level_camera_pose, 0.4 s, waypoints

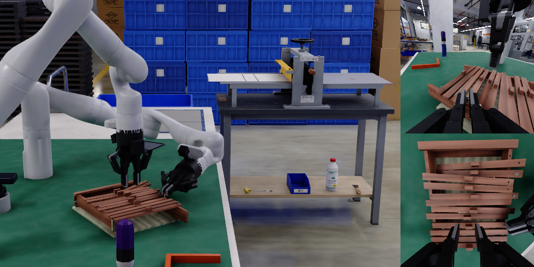R -196 545 1656, -1 100 0, 82 0 57, 28. L -91 599 1712, -45 17 -88, -90 -8 44, 6. Camera 669, 0 24 97, 100 0 0
R451636664499600500582500557028 L477650678455517412410492544006

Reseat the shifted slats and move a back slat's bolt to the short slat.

L477650677455517412411492544000
